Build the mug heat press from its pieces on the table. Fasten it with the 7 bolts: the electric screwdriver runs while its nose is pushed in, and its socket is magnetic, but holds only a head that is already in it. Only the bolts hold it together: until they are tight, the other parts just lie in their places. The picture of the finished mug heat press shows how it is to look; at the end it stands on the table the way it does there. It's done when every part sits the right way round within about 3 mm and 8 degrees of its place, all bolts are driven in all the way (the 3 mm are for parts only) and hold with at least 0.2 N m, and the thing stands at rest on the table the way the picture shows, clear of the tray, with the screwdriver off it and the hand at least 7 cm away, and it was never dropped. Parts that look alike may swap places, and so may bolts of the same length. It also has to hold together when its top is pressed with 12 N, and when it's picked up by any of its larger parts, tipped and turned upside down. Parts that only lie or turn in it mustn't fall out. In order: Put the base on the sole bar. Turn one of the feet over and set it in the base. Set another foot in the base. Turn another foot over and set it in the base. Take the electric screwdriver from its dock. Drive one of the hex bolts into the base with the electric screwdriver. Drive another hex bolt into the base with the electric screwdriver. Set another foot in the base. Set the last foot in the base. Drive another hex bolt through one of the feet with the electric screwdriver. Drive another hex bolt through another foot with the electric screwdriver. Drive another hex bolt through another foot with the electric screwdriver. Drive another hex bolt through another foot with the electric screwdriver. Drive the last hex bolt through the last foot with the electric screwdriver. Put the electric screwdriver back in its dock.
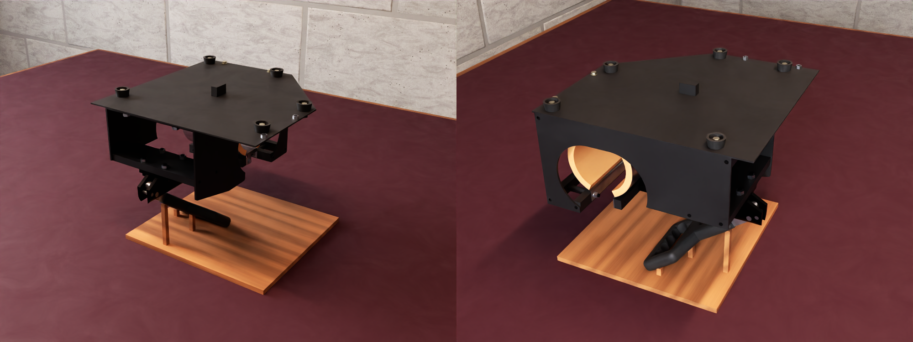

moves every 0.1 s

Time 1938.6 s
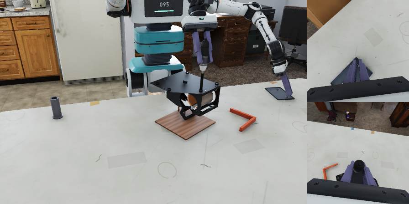C528 R550588488513584448403500476030e473519552 L686662569540588475447500415011e645567650

hold
hold
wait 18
R500501501
R499500502
hold
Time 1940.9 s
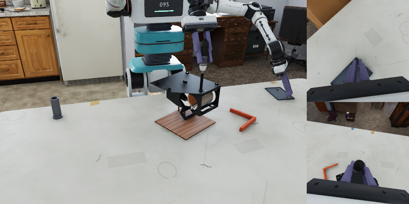C528 R550588489513584447403500476030e473519552 L686662569540588475447500415011e645567650

hold
hold
R500500501
hold
hold
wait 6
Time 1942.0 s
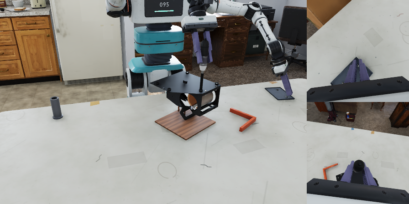C528 R550588489513584447403500476030e473518552 L686662569540588475447500415011e645567650

hold
hold
hold
hold
hold
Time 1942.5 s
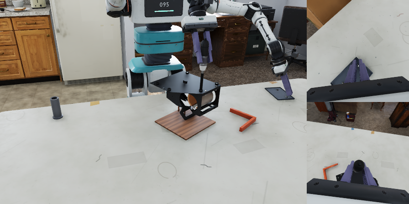C528 R550588489513584447403500476030e473518552 L686662569540588475447500415011e645567650

hold
hold
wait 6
R500501500
R500502500
R499503500
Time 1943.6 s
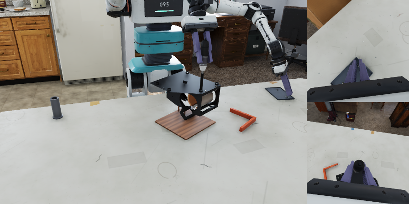C528 R550588489513584447403500476030e473519552 L686662569540588475447500415011e645567650

R499504500
R500505500
R500506499e505501501
R500506499
hold
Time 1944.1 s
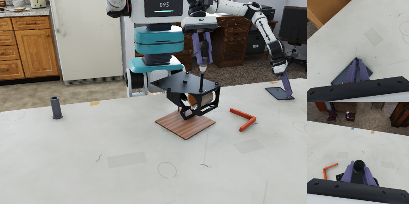C528 R550589488513584447403500476030e473519552 L686662569540588475447500415011e645567651

R500505500
hold
hold
hold
R500505500
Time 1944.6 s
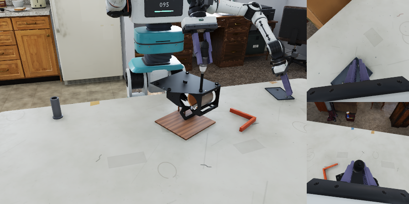C528 R550589489513584447403500476030e473519552 L686662569540588475447500415011e645567651

hold
R500505500
hold
R500505500
hold
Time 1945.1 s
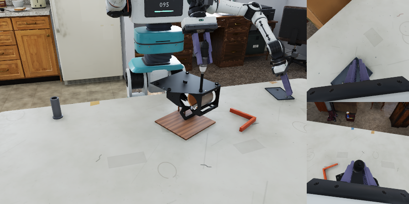C528 R550589489513584447403500476030e473519552 L686662569540588475447500415011e645567651

hold
hold
R500505500
hold
R500505499
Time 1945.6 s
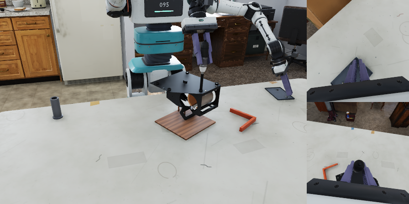C528 R550590489513584447403500476030e473519552 L686662569540588475447500415011e645567651

hold
hold
hold
R500505500
R500506500
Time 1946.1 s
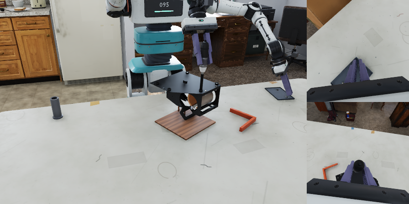C528 R550590489513584447403500476030e473519552 L686662569540588475447500415011e645567651

hold
hold
hold
hold
hold
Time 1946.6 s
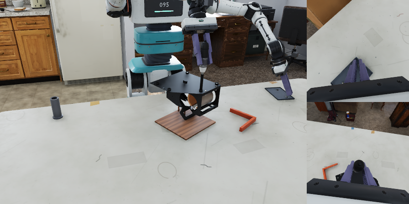C528 R550590489513584447403500476030e473519552 L686662569540588475447500415011e645567651

hold
R500505500
hold
R500505500
hold
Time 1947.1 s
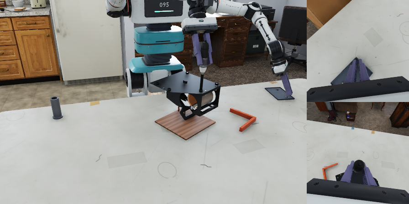C528 R550590489513584447403500475030e473519552 L686662569540588475447500415011e645567651

hold
hold
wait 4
R500503500
R499501499
R499499499
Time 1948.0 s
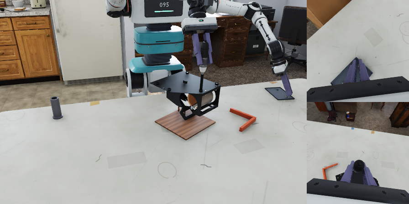C528 R550590489513584447403500476030e473519552 L686662569540588475447500415011e645567651

R499497499
R500496500
R500493500
R500490500
R500489500
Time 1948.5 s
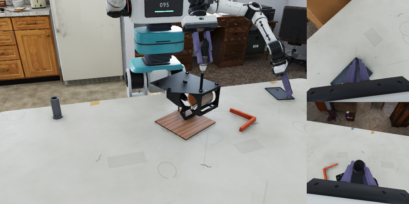C528 R550587488513584448403500476030e473518552 L686662569540588475447500415011e645567651

R500494501
R500495500
R500494501 L500500500
R500494501
R500496500
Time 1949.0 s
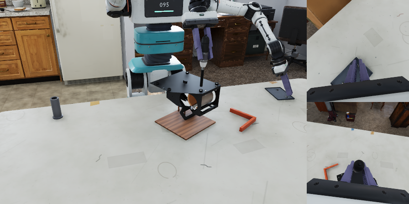C528 R550585489513584448403500476030e473517553 L686662569540588475447500415011e645567651

hold
hold
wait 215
L500501501
L500503501
L501504502
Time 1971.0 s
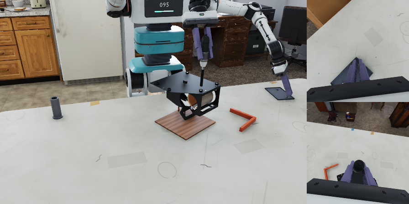C528 R550584488513584448403500476030e473517553 L686662569540588475447500415011e645568651

L502504502
L501505501
L500506500
L500505500
L501503501
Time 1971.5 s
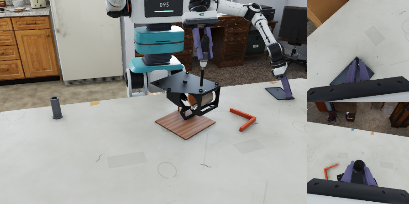C528 R550584488513584448403500476030e473517553 L686665569540588475447500415011e645569650

L500503501
L499503500
hold
hold
L500501500500500500489
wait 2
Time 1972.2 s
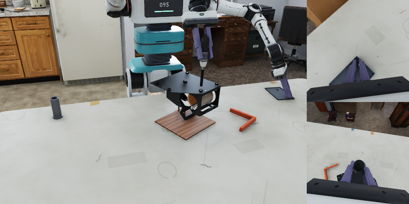C528 R550584488513584448403500476030e473517553 L686666570540588475447500415011e645569650

hold
hold
hold
hold
hold
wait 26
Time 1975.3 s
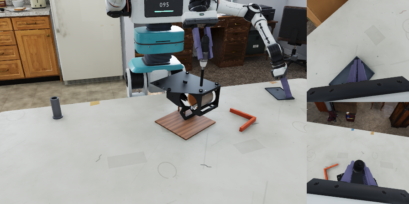C528 R550584488513584448403500476030e473517553 L686666570540588475447500415002e645569650

hold
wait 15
R500497500 L500498500
R500493500 L500493500
R498488502500500499500 L498487499
R496483506500500498500 L491484498500499501500
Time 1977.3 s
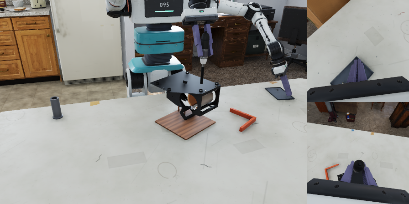C528 R550581489514584448403501476030e472516553 L685662569540588475447500415002e645568651

R492481512501500494500e479484504 L482482496501498502500
R488482521502499490500 L470481493502498502500
R486486528502498485500 L461481491502497503500
R487492533502497481500 L455482491503495506500
R491498537502497480500e447494505 L452483491504493508500e500506486
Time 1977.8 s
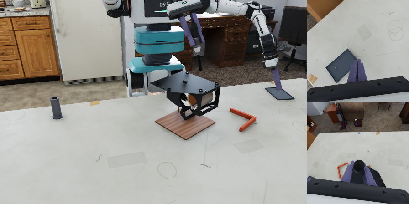C528 R543574503537578450408527473030e450509555 L665652565535592481453500412002e646567650

R497503539502497481500 L451484491505491510500
R502507539501497484500 L452485491506489513500
R507511538501498487500e486499504 L454486491506487515500
R511513538500498490500 L454486491506486517500
R515515537500499492500 L452487492505485518500
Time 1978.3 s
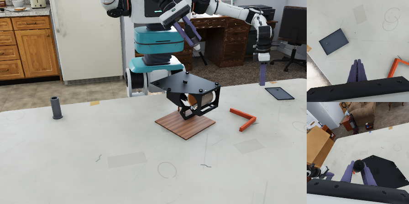C528 R547579524559565452419550469030e437508557 L639643560512599497476500403002e644573638

R518515535500499494500 L450488492504485518500
R520516533500499496500 L450488491503486517500
R520518530501499497500e528510489 L450488490502487516500
R519520527500499497500 L449489491501489514500
R517521522 L449489491500491512500
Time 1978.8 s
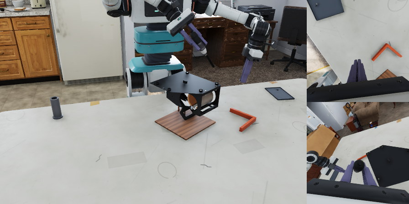C528 R557590541564561453423555468030e450514551 L611637556483599500500501400002e642578628

R514522516e526515493 L450488491500492509500
R512518509 L453487491499494507500e495505484
R509514504 L458489492499497505500
R507510502 L466492493500498503500
R506508501 L476495494500499502500
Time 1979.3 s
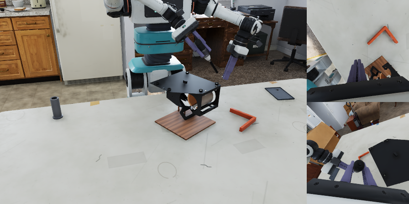C528 R563598544564561453423556468030e460521548 L588631551473596498508501400002e638582620

R505506500500500499500 L486497496
hold
hold
hold
hold
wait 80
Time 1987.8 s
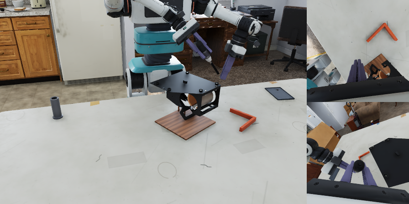C528 R564600544564561453424556468030e462523547 L586631551473596498508500400002e637582618

R501501500
R502504500
R503505500e506501500
R503503500
R502502500
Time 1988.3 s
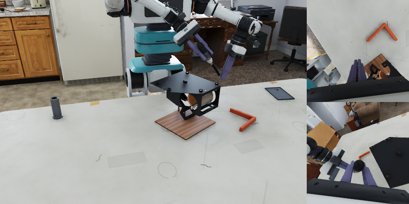C528 R565601544564561453424556468030e464523547 L586631551473596498508500400002e637582618

R501504500
R501503500
R501502500
R501501501
hold
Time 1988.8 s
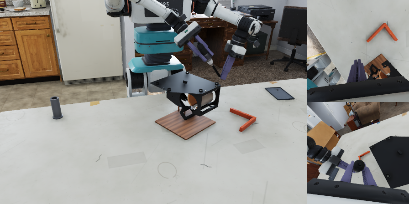C528 R566603544564561453423556468030e465525547 L586631551473596498508500400002e637582618

R501500501
R501501500
R501501501499499500500 L499499500
R501500501497496500500
R501499501496494500500
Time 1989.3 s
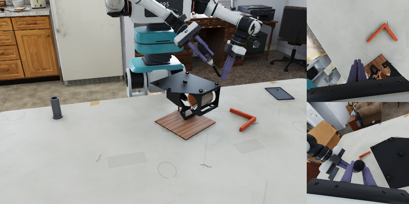C528 R566603544566559453425555464030e465525546 L586631551473596498508500400002e637582618

R501499501496494499500
R502500501496494499500
R502500501496494500500
R501500500497495500500
hold
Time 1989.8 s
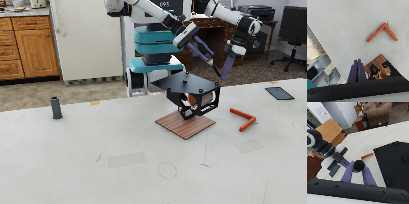C528 R567602545571556456429553453030e462526545 L586631551473596498508500400002e637582618

hold
hold
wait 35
R500501500501502500500
R500502499503505500500e506497502
R500502499505507500500
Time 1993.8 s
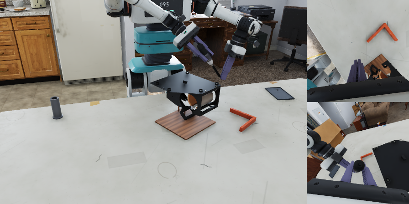C528 R566603544569557455427554458030e463526546 L586631551473596498508500400002e637582618

R500501499505507500500
R499501499505507500500
R499501499505508500500 L499498500
R500501500504506501500
L500498500500499501500
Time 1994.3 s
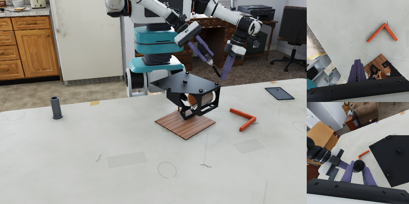C528 R566603544563562453422556471030e466525547 L586631551473596498508500400001e637582618

R500500499501501500500
L499499500
hold
hold
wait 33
R500500500498499500500
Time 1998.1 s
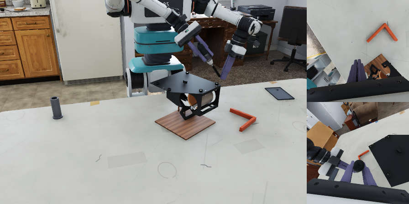C528 R566603544562562453422556472030e465525547 L586631551473596498509500400002e637582618

R501500500496495499500
R501500500495493499500e496500499
R501500500494492500500
R502500501493491500500
R501499501493491500500
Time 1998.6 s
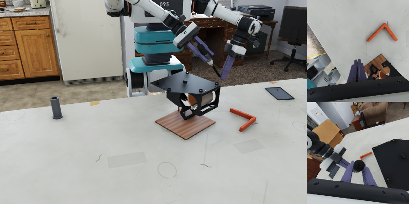C528 R566603544570557456428554456030e463526546 L586631551473596498509500400002e637582618

R501499501494492500500
R501499501494492500500
R501500501494493499500
R500500500497496500500
hold
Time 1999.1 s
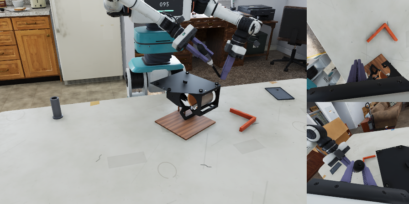C528 R567603545576552460435550442030e459528544 L586631551473596498509500400002e637582618

hold
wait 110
L500500500500500500514
L500500500500500500509
hold
hold
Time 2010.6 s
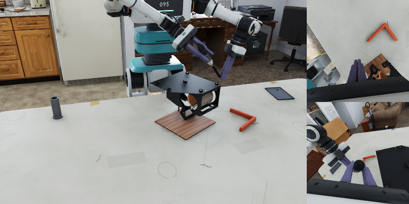C528 R567603545576552460435550442030e459528544 L586631551473596498509500400002e637582618

hold
hold
hold
R499497501 L501496501
R497494501 L503491501
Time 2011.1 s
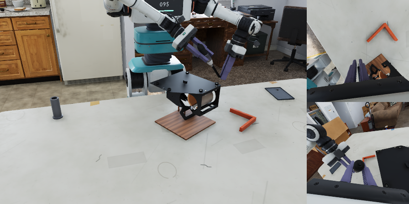C528 R567603545575553460435549442030e459527545 L586630551473596498509500400011e637582618

R495492500e494491503 L508487503500502500500
R493490500 L513486505500505500500
R492488500500501500500 L523489509500511499500
R492485501500503501500 L534495515500516498500
R489481501500506502500e498475513 L539500519500523497500
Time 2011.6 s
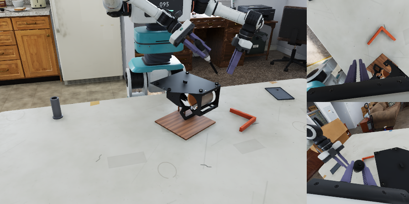C528 R563598545575553459434549443030e455521547 L595625554474596501497500400011e640578622

R486478502501509504500 L539505522499531496500
R482474499502514507500 L535506519499535496500
R479471496503520509500 L531505515499537496500
R478472494504525511500e516458540 L528506512498537496500
R479474491505528513500 L526507512497537496500
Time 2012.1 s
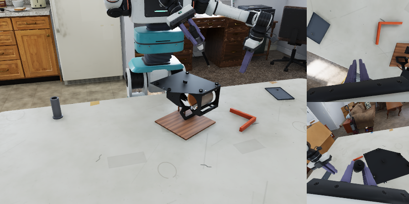C528 R552583544549565442413540470030e459500563 L616627564486598512434500425011e643574627

R480477487506528513500 L523507512496537497500
R480480484506526513500 L521507511496537498500
R479483480506524511500 L520506510496537498500
R477487476507521509500 L520505510496537498503
R476490473506518508500 L519505510496537499500
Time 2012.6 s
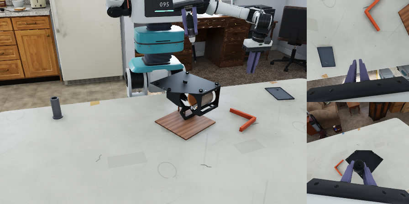C528 R541572534503579439403518519030e468496570 L628631570498599510401500486011e645571636

R476491472505516507500 L518505509496537500500
R476492472504513506500e502505495 L518506509496537501500
R476494471503511505500 L517506508496537501496
R476495469502509503500 L517506508496537502500
R476496468502507502500 L518506509496537502500
